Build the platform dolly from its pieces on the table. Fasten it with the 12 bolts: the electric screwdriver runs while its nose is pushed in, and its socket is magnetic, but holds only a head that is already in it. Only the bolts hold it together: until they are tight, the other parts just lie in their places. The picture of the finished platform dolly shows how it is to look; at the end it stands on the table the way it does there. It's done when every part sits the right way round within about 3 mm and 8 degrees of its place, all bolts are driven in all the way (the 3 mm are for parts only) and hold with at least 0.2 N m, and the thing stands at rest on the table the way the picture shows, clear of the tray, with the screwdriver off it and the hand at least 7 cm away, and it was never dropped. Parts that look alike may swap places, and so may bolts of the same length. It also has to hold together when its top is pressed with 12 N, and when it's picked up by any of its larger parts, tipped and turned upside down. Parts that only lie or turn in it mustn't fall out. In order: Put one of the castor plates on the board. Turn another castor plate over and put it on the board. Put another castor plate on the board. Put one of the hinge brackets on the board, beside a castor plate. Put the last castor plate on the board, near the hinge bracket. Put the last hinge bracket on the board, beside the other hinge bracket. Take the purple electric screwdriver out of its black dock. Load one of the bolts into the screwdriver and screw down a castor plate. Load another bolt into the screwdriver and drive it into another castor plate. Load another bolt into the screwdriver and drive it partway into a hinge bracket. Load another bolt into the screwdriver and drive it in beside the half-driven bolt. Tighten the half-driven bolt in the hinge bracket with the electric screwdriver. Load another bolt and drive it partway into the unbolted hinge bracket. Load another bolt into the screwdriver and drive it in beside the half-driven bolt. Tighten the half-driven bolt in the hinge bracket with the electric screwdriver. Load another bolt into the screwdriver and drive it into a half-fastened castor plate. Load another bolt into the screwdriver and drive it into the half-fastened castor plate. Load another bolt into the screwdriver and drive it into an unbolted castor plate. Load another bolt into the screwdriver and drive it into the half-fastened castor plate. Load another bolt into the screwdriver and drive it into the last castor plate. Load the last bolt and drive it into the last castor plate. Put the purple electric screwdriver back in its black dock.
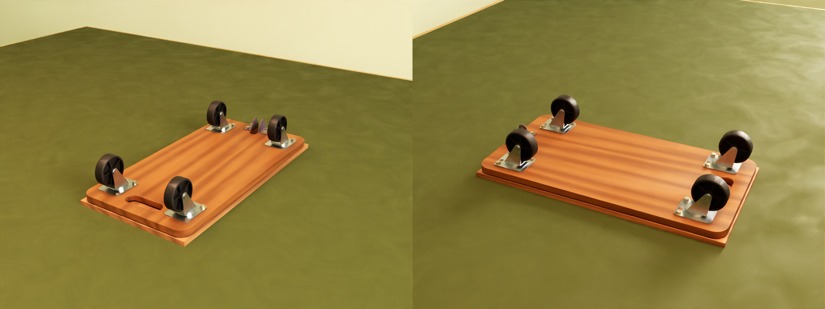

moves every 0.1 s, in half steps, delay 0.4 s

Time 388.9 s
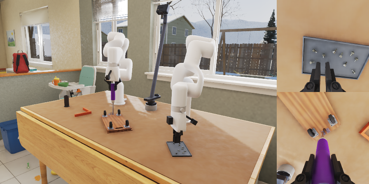C513 R454571599499600502403499525031e460485702 L552616487500600499522499402009e589489559

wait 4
R500500500
R499500501
R497500500
R497500500
R497500500
R499500499
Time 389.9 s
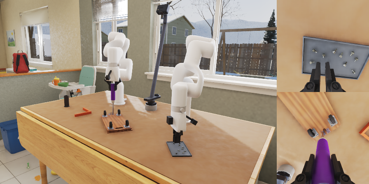C513 R454572599499600502403499525031e461485702 L552616487500600499522499402009e589489559

R500500497
R503500497
R504500498
R504500501
R503500503
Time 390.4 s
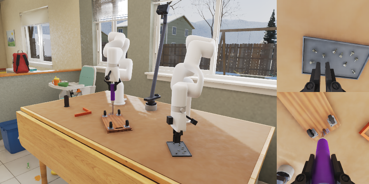C513 R453572599499600502403499525031e461485701 L552616487500600499522499402009e589489559

R502500504
R499500504
hold
R499500499
hold
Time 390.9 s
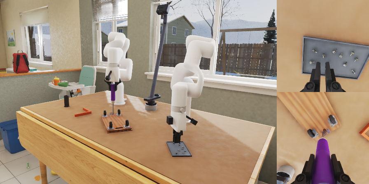C513 R454572599499600501403499525031e461485702 L552616487500600499522499402009e589489559

hold
hold
hold
hold
hold
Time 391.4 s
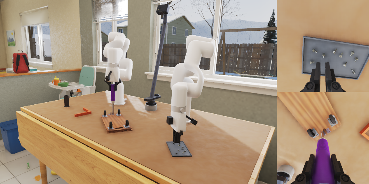C513 R454572599499600502403499525031e461485701 L552616487500600499522499402009e589489559

hold
hold
hold
R500502500
R500506500
R499510501
R500512503
hold
R500508503
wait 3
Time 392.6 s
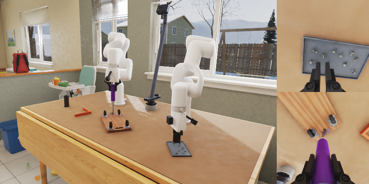C513 R454573599499600502403499525031e461485701 L552616487500600499522499402009e589489559

hold
hold
hold
hold
R500506503
